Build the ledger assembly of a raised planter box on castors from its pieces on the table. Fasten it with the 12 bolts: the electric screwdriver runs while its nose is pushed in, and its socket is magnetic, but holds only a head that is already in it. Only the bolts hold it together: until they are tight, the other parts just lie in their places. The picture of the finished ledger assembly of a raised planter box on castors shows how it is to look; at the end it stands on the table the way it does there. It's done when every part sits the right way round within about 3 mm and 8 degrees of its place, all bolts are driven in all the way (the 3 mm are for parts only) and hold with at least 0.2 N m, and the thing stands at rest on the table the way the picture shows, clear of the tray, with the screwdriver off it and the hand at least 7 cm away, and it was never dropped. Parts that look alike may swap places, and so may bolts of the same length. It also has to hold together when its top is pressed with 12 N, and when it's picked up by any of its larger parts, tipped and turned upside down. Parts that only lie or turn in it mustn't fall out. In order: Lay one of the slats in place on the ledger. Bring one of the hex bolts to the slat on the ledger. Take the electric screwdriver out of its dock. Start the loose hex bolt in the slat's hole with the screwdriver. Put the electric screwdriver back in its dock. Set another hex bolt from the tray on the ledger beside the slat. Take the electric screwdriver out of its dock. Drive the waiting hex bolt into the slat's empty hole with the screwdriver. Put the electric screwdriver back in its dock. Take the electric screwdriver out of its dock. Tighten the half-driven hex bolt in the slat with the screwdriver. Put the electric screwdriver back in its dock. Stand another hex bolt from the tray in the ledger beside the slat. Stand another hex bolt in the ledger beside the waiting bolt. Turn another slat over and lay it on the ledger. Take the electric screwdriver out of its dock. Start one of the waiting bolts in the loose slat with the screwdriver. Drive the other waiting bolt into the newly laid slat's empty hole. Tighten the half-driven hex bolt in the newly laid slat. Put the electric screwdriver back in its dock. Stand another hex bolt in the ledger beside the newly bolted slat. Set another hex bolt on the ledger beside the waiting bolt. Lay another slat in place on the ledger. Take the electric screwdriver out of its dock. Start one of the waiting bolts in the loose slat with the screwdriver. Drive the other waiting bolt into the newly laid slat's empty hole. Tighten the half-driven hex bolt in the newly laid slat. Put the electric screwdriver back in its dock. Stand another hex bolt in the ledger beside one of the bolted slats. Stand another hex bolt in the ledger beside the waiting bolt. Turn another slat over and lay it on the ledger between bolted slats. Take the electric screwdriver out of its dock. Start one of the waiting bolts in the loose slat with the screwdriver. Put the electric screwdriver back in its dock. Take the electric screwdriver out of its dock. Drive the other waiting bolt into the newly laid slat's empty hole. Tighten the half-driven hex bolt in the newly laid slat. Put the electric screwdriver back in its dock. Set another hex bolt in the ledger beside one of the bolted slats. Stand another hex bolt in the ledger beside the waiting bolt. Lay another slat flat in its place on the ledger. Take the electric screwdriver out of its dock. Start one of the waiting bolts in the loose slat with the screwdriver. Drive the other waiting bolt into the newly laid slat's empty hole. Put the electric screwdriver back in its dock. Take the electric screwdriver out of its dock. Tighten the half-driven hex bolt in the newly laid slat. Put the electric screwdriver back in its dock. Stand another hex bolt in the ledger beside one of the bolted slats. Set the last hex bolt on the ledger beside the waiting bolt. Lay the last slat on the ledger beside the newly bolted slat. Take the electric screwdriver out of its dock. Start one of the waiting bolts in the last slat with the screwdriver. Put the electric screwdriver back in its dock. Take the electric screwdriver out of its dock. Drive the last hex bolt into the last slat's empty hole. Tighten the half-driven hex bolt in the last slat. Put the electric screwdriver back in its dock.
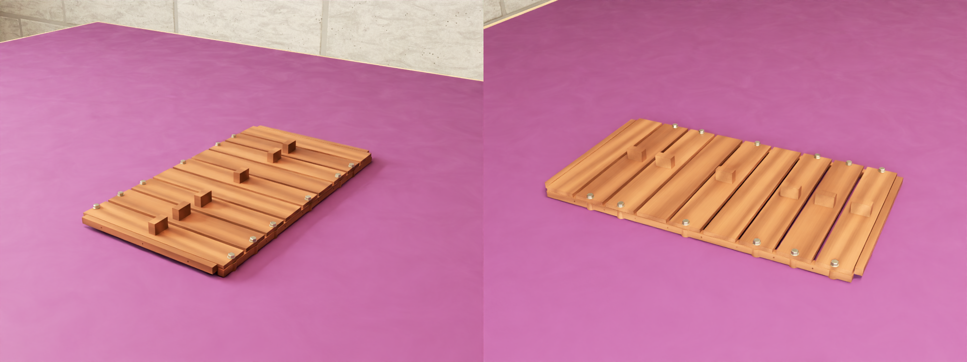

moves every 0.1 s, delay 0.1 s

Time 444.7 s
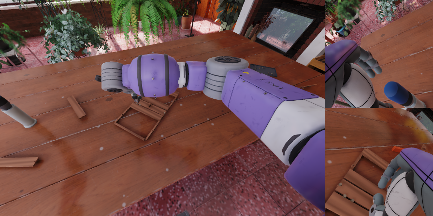C550 R481597354503600505549494587004t518533606i518561608m507543574r490540566e542546322 L356554329502600500564499423058t515490624i521417625m504417625r487416622e396539249 E477550

hold
Rt500499501i499501501
Rt500494508i499508509m499500508
Rt500479517i498522517m498508528
Rt501465517i502535515m497534546
Rt498464509i506534506m500557540
Rt498475500i505518500m501547522
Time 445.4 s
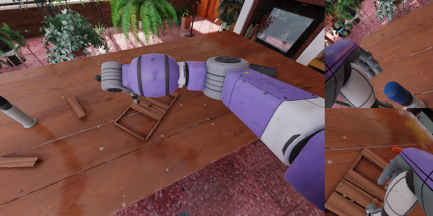C550 R481597354503600505549494587040t518513623i517584625m505552604r490540566e542546322 L356554329502600500564499423058t515490624i521417625m504417625r487416622e396539249 E477550

Rt497488497i505508498m503529503
Ri502503499m501513499
hold
Rt500499500m500504500
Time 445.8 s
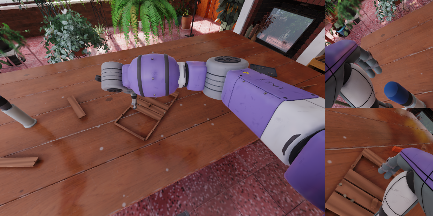C550 R481597354503600505549494587096t515488623i523605624m506602625r490540566e542546322 L356554329502600500564499423058t515490624i521417625m504417625r487416622e396539249 E477550

R501498501t500501501i500499501m500500501
R502492503t500502501m500499500
R506488509500502501500t500510502i500492501m500495500
R514491521500504501500i500495501
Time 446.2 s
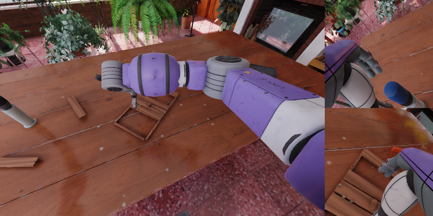C550 R481596354503600505549494587096t515488623i524606624m506606625r490540566e542545322 L356554329502600500564499423058t515490624i521417625m504417625r487416622e396539249 E477550

R521497531499506500500t500511501i500494500m500493500
R524500535499507500500t500511500i501496498m500489500e510493502
R525501537500507501500t500510499m500488500
R525501539500507501500t500509499i500493499m500488500
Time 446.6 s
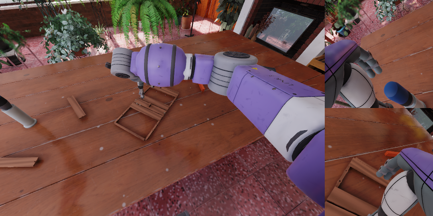C550 R489593366503600504556495583078t515502625i523594626m506597625r490540566e546543323 L356554329502600500564499423058t515490624i521417625m504417625r487416622e396539249 E477550

R526502539500507501500t500511500i500489500m500488500
R529501538500508501500t500505500i500487500m500489500
R533501535500509500500t500504500i500494500m500495500
R536502531500509500500t500502500i500495500m500496500e506495502
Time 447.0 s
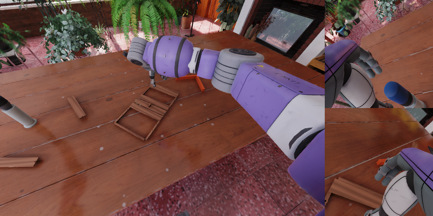C550 R500594383502600503565497576053t515514624i524582625m506581625r490540566e548542324 L356554329502600500564499423058t515490624i521417625m504417625r487416622e396539249 E477550

R539502527500510501500t500504500
R545502523500511501500t501515498i499492499m500492498r500500497
R546501517500510501500t502525495i499487498m500487497
R549503510500510501500t500497500i500501500m500501500r500500501
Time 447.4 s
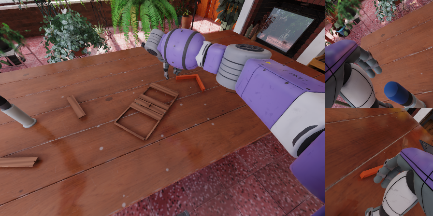C550 R517594394501600501576498565042t515519624i524576625m506576625r490540565e552539324 L356553329502600500564499423058t515490624i521417625m504417625r487416622e396539249 E477550

R550503505500510501500e527498497
R548502501500510500500r500500502
R544501499499509500500
R533502498499507501500
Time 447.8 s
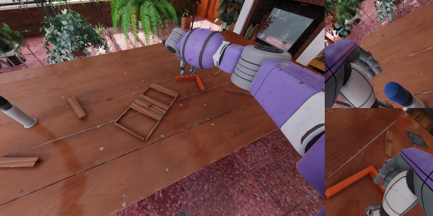C550 R538596398500600501585499553043t515518624i524577625m506576625r490540566e562540323 L356554329502600500564499423058t515490624i521417625m504417625r487416622e396539249 E477550

R522500499500505501500
R511500499500503500500
hold
hold
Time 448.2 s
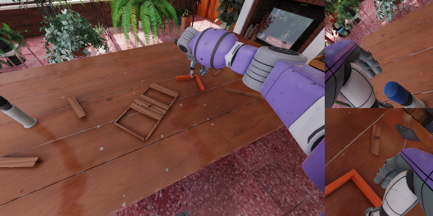C550 R549596397499600501588501547046t515516624i524577625m506577625r490540566e568540322 L356554329502600500564499423058t515490624i521417625m504417625r487416622e396539249 E477550

hold
hold
B500501500
B500504501
B501508503
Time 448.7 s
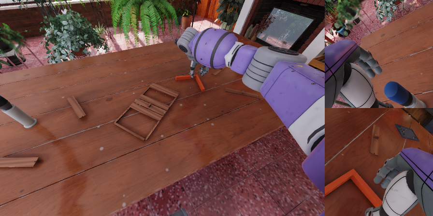C550 R549596397499600500589500546046t515516624i524577625m506577625r490540566e568540322 L356554329502600500564499423058t515490624i521417625m504417625r487416622e396539249 E477550

B502511504
R499500500 B502513505
B502516506
B502520507
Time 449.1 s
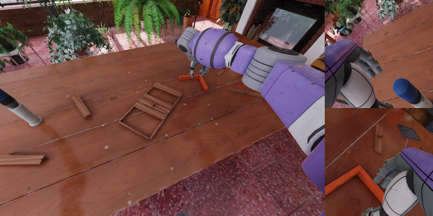C550 R549596397499600500589500547046t515516624i524577625m506577625r490540566e568540322 L356554329502600500564499423058t515490624i521417625m504417625r487416622e396539249 E477550

B502523508
B503525509
B503527510
B503530511
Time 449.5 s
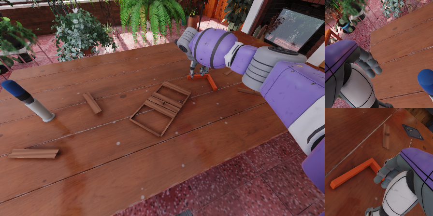C550 R549596397499600500589500547046t515516624i524577625m506577625r490540566e568540322 L356554329502600500564499423058t515490624i521417625m504417625r487416622e396539249 E477550

B504532512
B504533512
B504535513
B504536513
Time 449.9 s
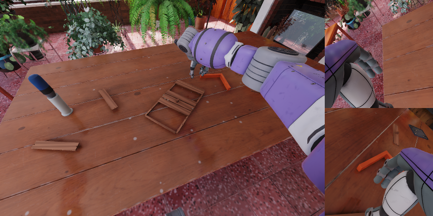C550 R549596397499600500589500547046t515516624i524577625m506577625r490540566e566540322 L356554329502600500564499423058t515490624i521417625m504417625r487416622e394539248 E477550

B504537513
B504539514
B504540515
B504540514
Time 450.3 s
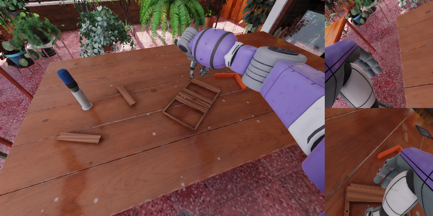C550 R549597397499600500589500547046t515516624i524577625m506577625r490540566e568540322 L355554329502600500564499423058t515490624i521417625m504417625r487416622e396539249 E477550

B505540514
B505539514
B504539515
B504538514
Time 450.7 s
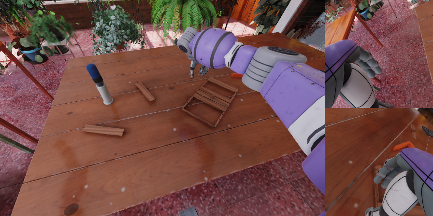C550 R549596397499600500589500547046t515516624i524577625m506577625r490540566e568540322 L356554329502600500564499423058t515490624i521417625m504417625r487416622e396539249 E477550

B504539514
B504537513
B504536513
B504534512
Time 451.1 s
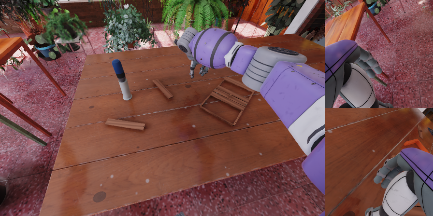C550 R549596397500600500589500547046t515516624i524577625m506577625r490540566e566540322 L356554329502600500564499423058t515490624i521417625m504417625r487416622e394539248 E477550

B504532512
B503530511
B503528510
B503526510
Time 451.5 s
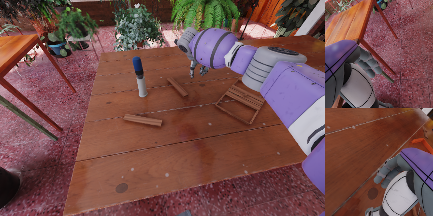C550 R549596397500600500589500546046t515516624i524577625m506577625r490540566e569540322 L356554329502600500564499423058t515490624i521417625m504417625r487416622e396539249 E477550

B503524509
B503521507
B502518506
B501515506
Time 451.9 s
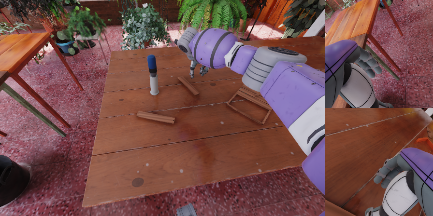C550 R549596397500600500589500546046t515516624i524577625m506577625r490540566e567540322 L356554329502600500564499423058t515490624i521417625m504417625r487416622e395539249 E477550

B501511505
B501508503
B501506502
hold
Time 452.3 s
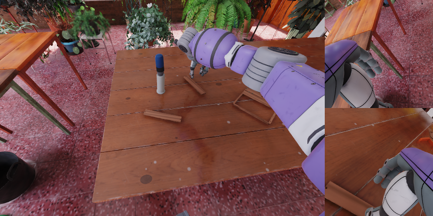C550 R549596397500600500589500546046t515516624i524577625m506577625r490540566e568540322 L356554329502600500564499423058t515490624i521417625m504417625r487416622e396539249 E477550

hold
hold
hold
hold
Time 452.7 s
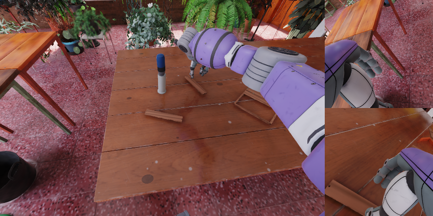C550 R549596397499600500589500547046t515516624i524577625m506577625r490540566e568540322 L356554329502600500564499423058t515490624i521417625m504417625r487416622e396539249 E477550

hold
hold
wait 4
R500499500
R500495500
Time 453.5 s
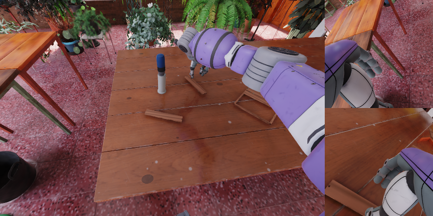C550 R549596397499600500589500547046t515516624i524577625m506577625r490540566e568540322 L356554329502600500564499423058t515490624i521417625m504417625r487416622e396539249 E477550

R501493501
R502505501500501500500
R504519500
R504522500500501500500
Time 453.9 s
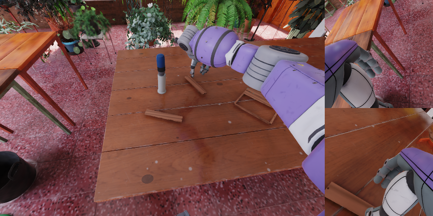C550 R549595397499600500589500546046t515516624i524577625m506577625r490540566e568540322 L356554329502600500564499423058t515490624i521417625m504417625r487416622e396539249 E477550

R503516500500501500500
R501508500
R500503500
hold
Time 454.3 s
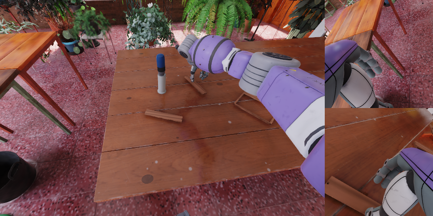C550 R550603397500600500589500545046t515516624i524577625m506577625r490540566e567543322 L356554329502600500564499423058t515490624i521417625m504417625r487416622e396539249 E477550

hold
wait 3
R499502499
R496507496
R495510494500499499500
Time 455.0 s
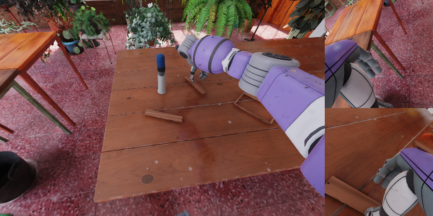C550 R550603397499600500589500545046t515516624i524577625m506577625r490540566e567543321 L356554329502600500564499423058t515490624i521417625m504417625r487416622e396539249 E477550

R495511495
R497509497501499500500
R499507499
R500506500500500500500
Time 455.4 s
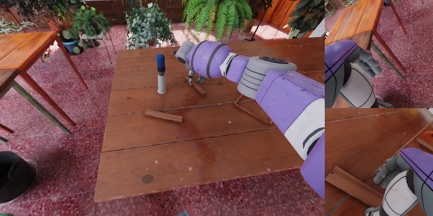C550 R548607395500600501589500546046t515516624i524577625m506577625r490540566e567545321 L356554329502600500564499423058t515490624i521417625m504417625r487416622e396539249 E477550

R500506500
R499505500
hold
hold
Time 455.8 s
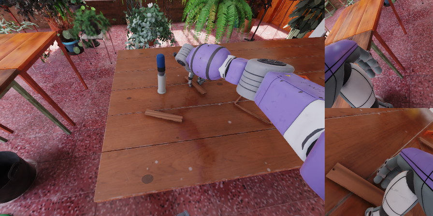C550 R548610395500600501589500546046t515516624i524577625m506577625r490540566e566547321 L356554329502600500564499423058t515490624i521417625m504417625r487416622e396539249 E477550

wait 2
Rt500504500i500496500m500497500
Rt500505500i500498500m500499500
Rt500509499i500497500m500497500r500500497
Rt501513498i500495499m500495499
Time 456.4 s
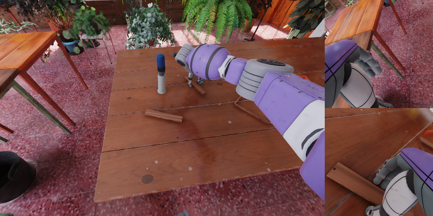C550 R548610395500600501589500546040t515520624i524575625m506575625r490540566e566547321 L356554329502600500564499423058t515490624i521417625m504417625r487416622e396539249 E477550

Rt501513498i499494499m500494499r500500497
Rt501510498i499494499m500494499r500500497
Rt500508498i500494499m500494499r500500497
Rr500500497
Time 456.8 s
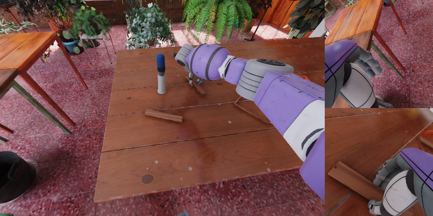C550 R548610395500600501589500546026t516529623i523571625m506571624r490540562e566547321 L356554329502600500564499423058t515490624i521417625m504417625r487416622e396539249 E477550

Rt500508498i500494499r500500497
Rt500509498m500495499
R500501500t500510498r500501497
Rm500495499
Rt501511498i499494500m500494499
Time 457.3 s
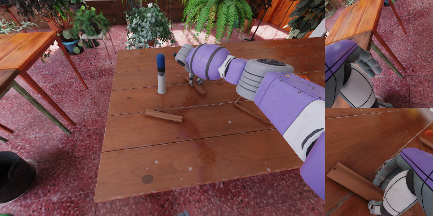C550 R548610395500600501589499546026t515529623i524570625m506570625r490541558e566547321 L356554329502600500564499423058t515490624i521417625m504417625r487416622e396539249 E477550

Rt501511497r500501499
Ri499494499
Rr499502499
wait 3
R500500500
R500497500
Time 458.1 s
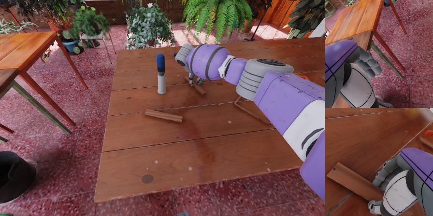C550 R548610395500600501589499546025t515529624i523569625m506569625r489544555e566547321 L356554329502600500564499423058t515490624i521417625m504417625r487416622e396539249 E477550

R500494500
R500490500t501512497i500494499m500494498
R500488500i500495499m500495498
R500485500
